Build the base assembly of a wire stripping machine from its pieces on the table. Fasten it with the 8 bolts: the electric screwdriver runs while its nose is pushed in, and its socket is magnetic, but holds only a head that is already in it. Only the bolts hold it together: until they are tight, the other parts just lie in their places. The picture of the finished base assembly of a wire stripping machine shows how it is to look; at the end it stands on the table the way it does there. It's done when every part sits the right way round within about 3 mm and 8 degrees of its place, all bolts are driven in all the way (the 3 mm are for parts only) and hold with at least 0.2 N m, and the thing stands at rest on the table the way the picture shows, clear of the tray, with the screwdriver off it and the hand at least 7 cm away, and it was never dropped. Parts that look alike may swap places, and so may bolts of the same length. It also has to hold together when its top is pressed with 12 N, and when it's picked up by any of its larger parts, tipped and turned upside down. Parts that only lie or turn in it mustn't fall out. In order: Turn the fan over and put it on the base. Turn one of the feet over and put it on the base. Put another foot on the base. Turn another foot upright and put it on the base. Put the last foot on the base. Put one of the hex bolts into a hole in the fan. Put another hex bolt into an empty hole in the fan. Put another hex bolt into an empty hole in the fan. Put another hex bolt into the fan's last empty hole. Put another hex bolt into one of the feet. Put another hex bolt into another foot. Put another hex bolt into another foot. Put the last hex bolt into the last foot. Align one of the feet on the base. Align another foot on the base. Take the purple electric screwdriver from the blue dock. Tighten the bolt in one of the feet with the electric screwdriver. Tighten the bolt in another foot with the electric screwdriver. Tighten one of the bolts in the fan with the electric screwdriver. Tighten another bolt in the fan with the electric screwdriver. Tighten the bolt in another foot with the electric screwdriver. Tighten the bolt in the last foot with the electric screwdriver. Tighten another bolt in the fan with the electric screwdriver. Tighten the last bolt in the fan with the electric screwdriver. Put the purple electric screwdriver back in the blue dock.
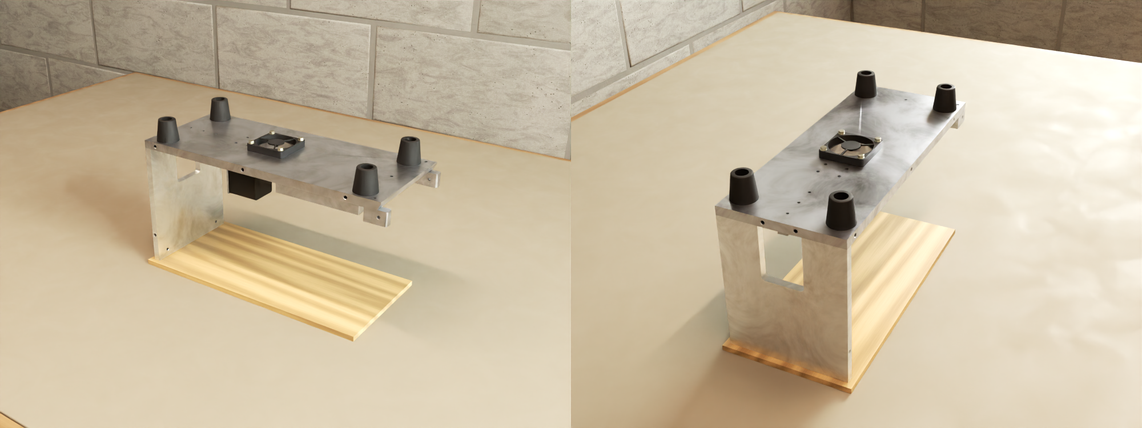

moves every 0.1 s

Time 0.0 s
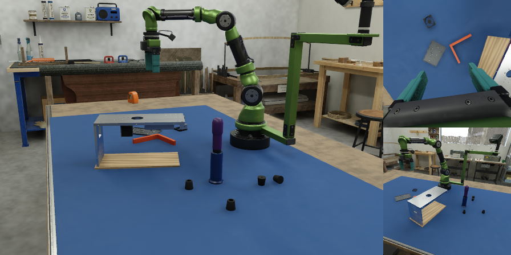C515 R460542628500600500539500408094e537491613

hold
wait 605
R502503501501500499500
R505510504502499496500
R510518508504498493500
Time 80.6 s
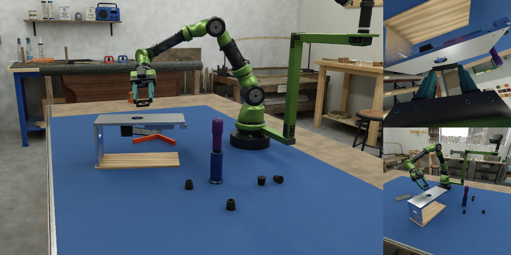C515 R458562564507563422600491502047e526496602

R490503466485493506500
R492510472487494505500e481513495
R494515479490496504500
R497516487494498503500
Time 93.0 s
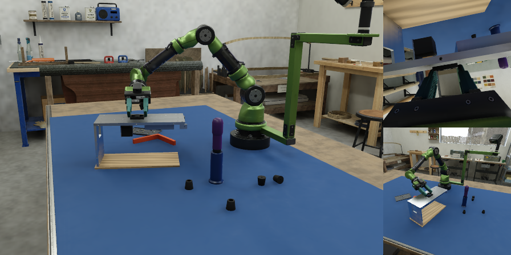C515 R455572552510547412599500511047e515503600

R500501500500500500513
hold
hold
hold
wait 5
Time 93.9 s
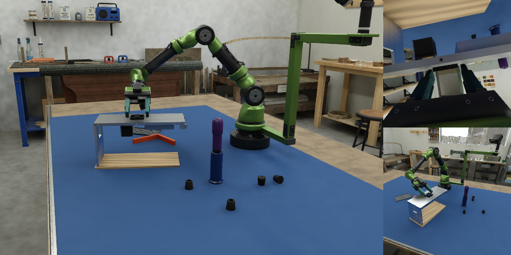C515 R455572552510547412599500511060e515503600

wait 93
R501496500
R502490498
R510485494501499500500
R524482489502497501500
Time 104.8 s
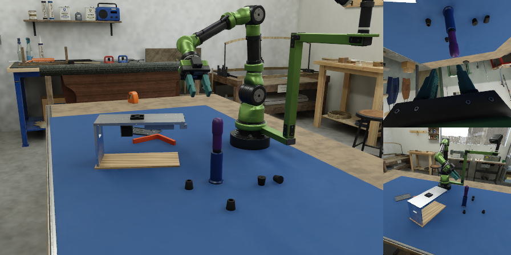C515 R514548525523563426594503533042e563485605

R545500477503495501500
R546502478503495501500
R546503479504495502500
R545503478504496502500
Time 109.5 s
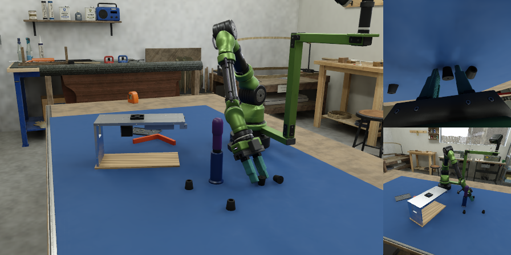C515 R558614505535582454579500561028e532501573

hold
hold
hold
R500500500500500500491
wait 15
R500499500501500500500
R500497500504500502500
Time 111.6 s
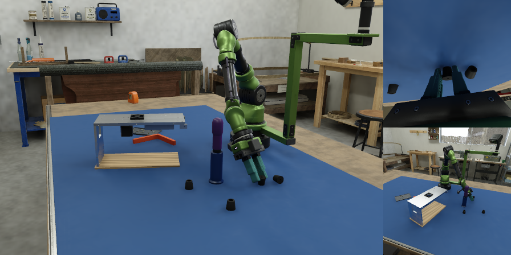C515 R558613505534583455579500561025e533501573

R500495501507500506500
R500495500511500509500e543488491
R500496500514500510500
R499496500516500511500
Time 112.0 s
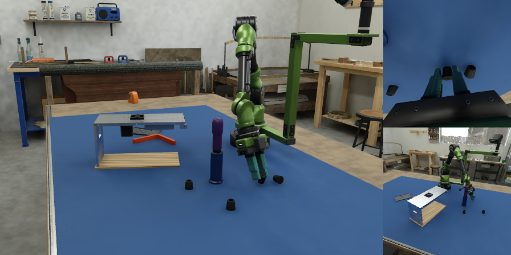C515 R559611506523593471579500561025e551496569

R499496500516500512500e533500490
R499497500515500512500e521504490
R499498500515501512500
R499499500516501512500
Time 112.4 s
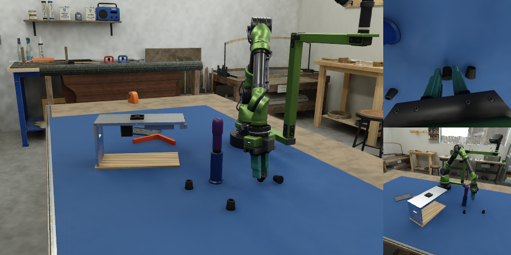C515 R558610505505600494579500561025e562497565

R499499500516500512500
R499499499515500512500
R500500499515500511500
R501501500515500511500
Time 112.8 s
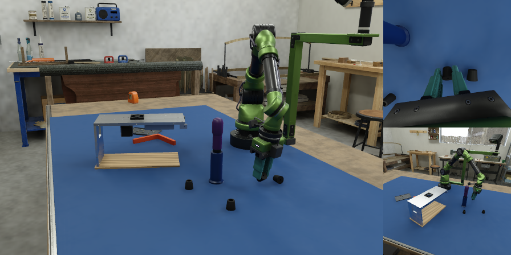C515 R558610505487598517579500561025e563503557

R502501500515500511500
R501501500515500511500
R500502500515500511500e496527476
R500502500515500512500e496530476
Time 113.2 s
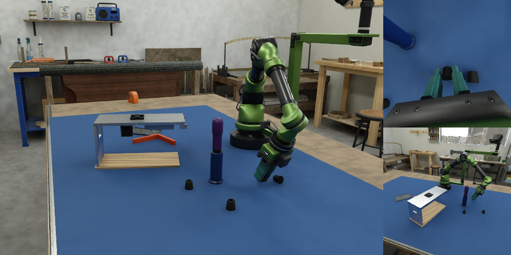C515 R559610505470588538579500561025e563514547

R500502500516500512500e499533477
R500503500516500511500e500536478
R500504500514500510500e500536480
R500505500511500508500e500531485
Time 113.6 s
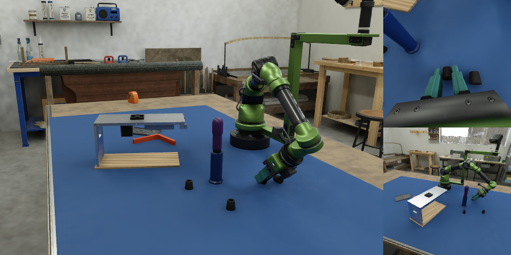C515 R559611505458573554579500561025e563529537

R500506501507500505515
R500504501504500503512e501511496
hold
hold
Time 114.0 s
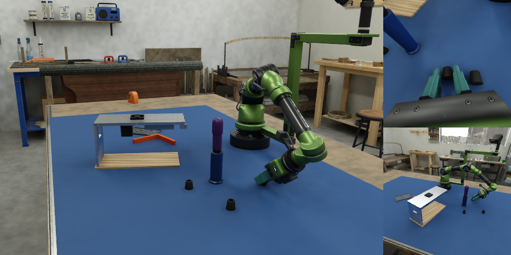C515 R559613505454566559579500561036e564535534

hold
hold
hold
hold
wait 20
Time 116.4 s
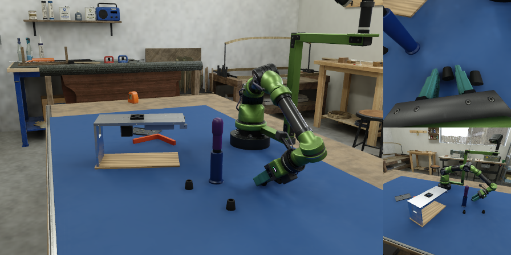C515 R559613505454567559579500561037e563535534

R500500500499500499500
R500500500494500495500e483489506
R499499499488500491500
R499499500486500490500
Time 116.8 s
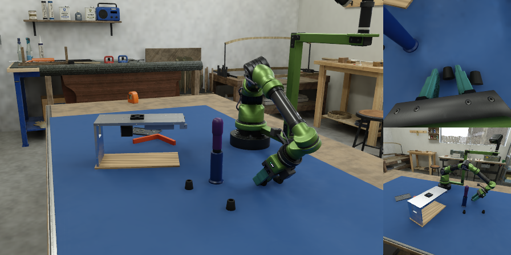C515 R558613505461577550579500561037e557530537

R500499500485500490500
R501499500485500489500
R500500500486500489500e470482520
R500500501486500489500
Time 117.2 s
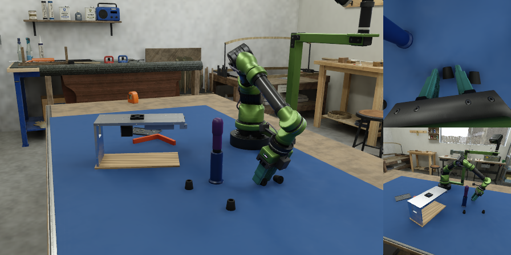C515 R559613505475592532579500561037e544521545

R500500501486500489500
R500501500486500489500
R499501500486500489500
R499501500485501490500
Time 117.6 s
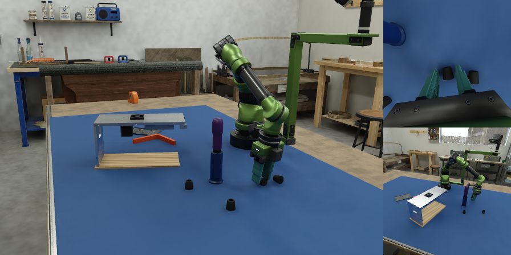C515 R559613505490599514579500561037e533515555

R500501500485501490500
R500502500486500489500
R500503500486500489500e476500523
R500503500486500489500
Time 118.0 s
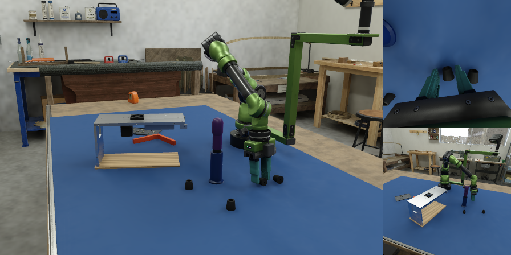C515 R559614505508599489580500560037e523512565

R500502500486500489500
R500502500486500490500
R500502500486500491500
R501501500491500494500
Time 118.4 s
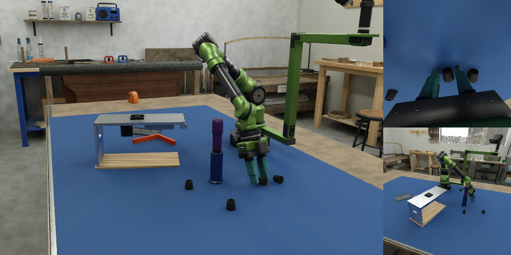C515 R558615505522592469580501560037e515513575

hold
hold
R500500500500500500481
hold
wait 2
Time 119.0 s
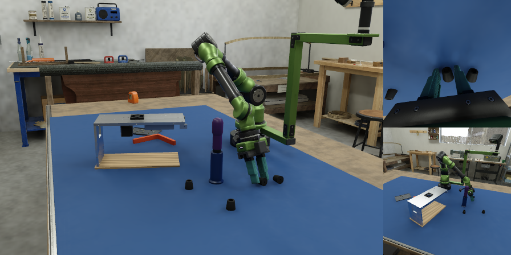C515 R559614505523592468580500560033e514513576

hold
hold
hold
R500496500500500500493
R499492501
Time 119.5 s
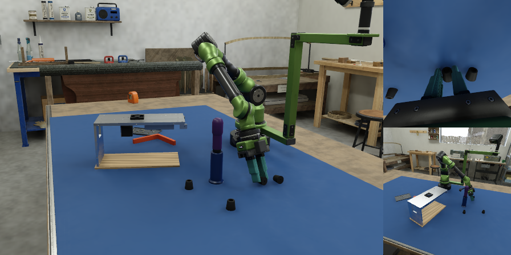C515 R559613505523592468580500560024e514513576

R499489501
R500488500
R501492500
R500497500
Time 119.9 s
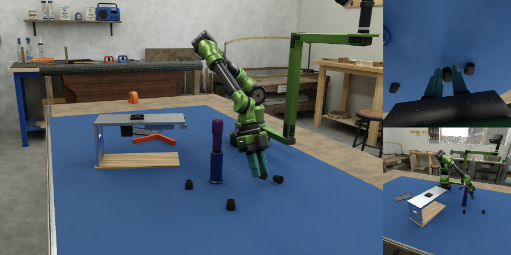C515 R559609506523592468580501560024e515511579

hold
hold
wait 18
R499498500501499500500
R495491500502499502500
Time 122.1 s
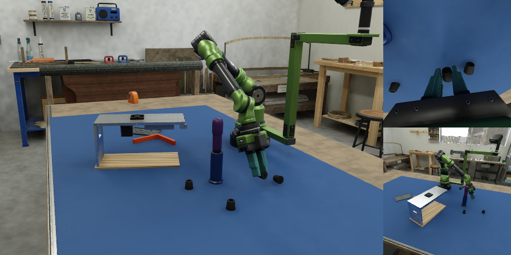C515 R558608506523592469580500561024e514511579

R491481501504499505500
R488468502506498508500
R485458503508497510500
R484454505509497511500e517482509
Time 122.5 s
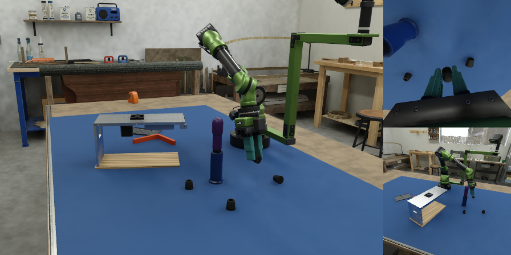C515 R552593507512597479577505564024e519505583

R483454506510497511500
R482453507510496511500
R482452508510496512500
R482451508510497512500
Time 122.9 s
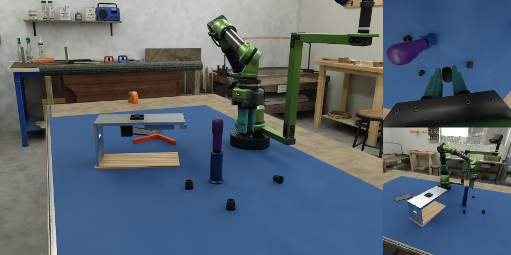C515 R545572510495600493572508569024e528497587

R480452508510497512500
R474457511510496513500
R466465513511496514500
R457476513512496515500
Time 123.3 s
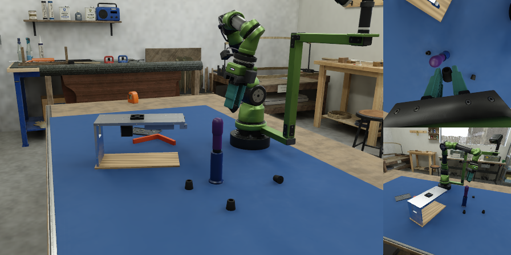C515 R532555514476597507566511574024e538492587

R451487513512496514500e500501495
R448497514511496513500
R447504515510497513500
R450506514509497513500
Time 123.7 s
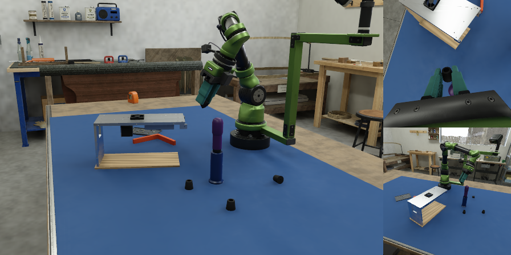C515 R509554520456588520560512579024e538493586

R451507514509496512500
R450508514509496512500
R448507513509496512500e486508496
R448506513509497512500
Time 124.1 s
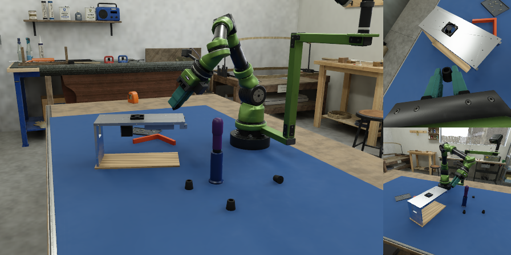C515 R489557525442577527554511584024e533495584

R448507513509497512500
R448506512509496512500
R448505511509496512500
R448505512509496511500
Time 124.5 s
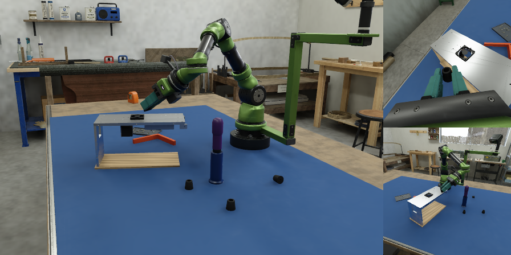C515 R466560530428561534548508587024e528500582

R448505513509496511500e482514496
R447505514509497512500
R447506514509497512500
R450506513509496511500
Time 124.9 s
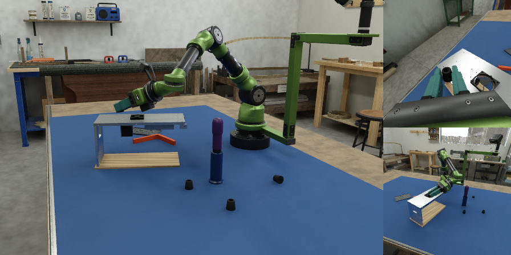C515 R440562537416540538542503591024e520506579

R455507511508496510500
R464511508506497508500e483518497
R475514505503498506500
R487514502501499503500
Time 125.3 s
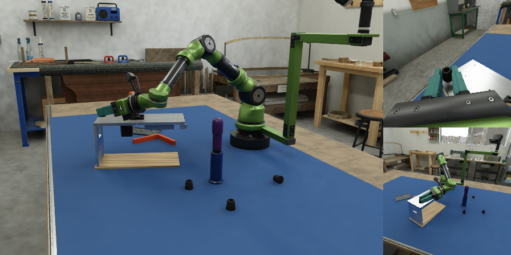C515 R426567540411528537539500592024e513514577

R496511500
R499507499
hold
R500500500
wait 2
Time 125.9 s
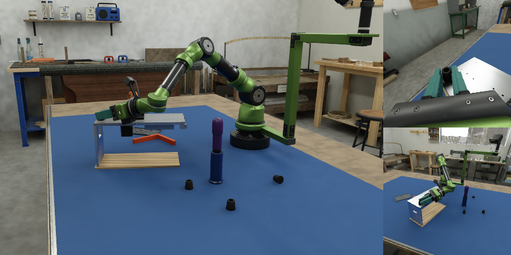C515 R425570539411528537538500592024e512516576

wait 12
R500501499
R501503498499501500500
R501504498
R500504499
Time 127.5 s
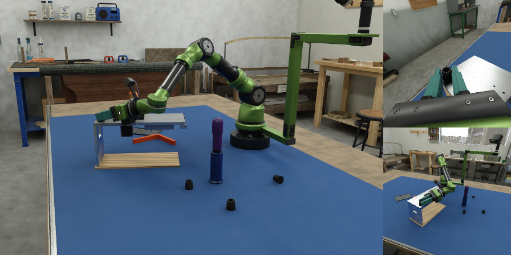C515 R425571539412528537539501592024e511517575

hold
hold
hold
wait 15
R500500499501499500500
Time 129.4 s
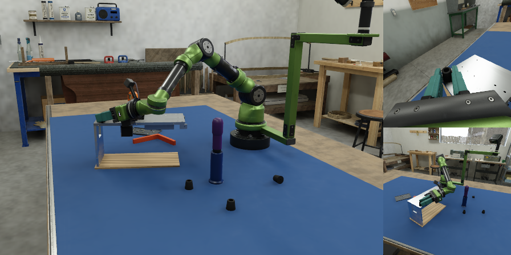C515 R425571539412528537539501592024e511517575

R500500499502498499500
hold
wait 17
R500501500
R500501500500499501500
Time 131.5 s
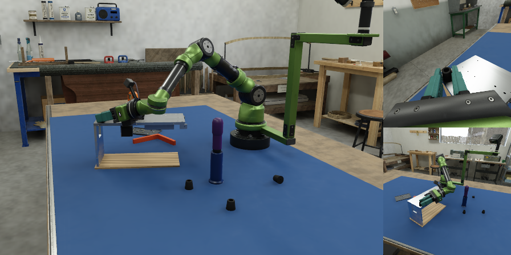C515 R425571539411528536538499593024e511517575

hold
hold
hold
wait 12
R500500500500500500515
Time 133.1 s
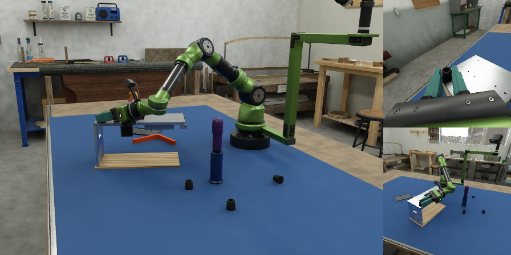C515 R425572539411528536537499593024e511517575

R500500500500500500513
hold
hold
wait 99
R500498500
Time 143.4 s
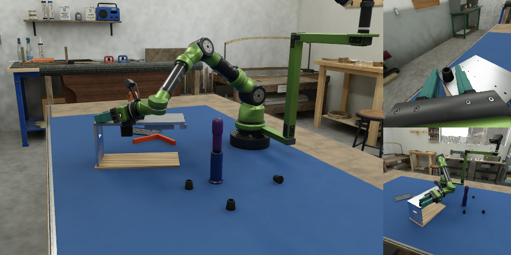C515 R425572539411528536537499593037e511517575

R501490500
R505483497499501499500
R518483488496504496500
R532489480493507493500e510494493
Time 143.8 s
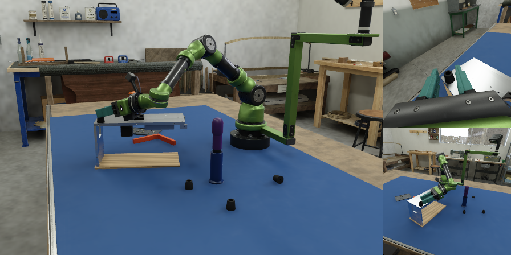C515 R427567538412529537538500592037e514514575

R539499477492508491500
R541509476491509489505
R543517476491510489500
R543522477491510489500
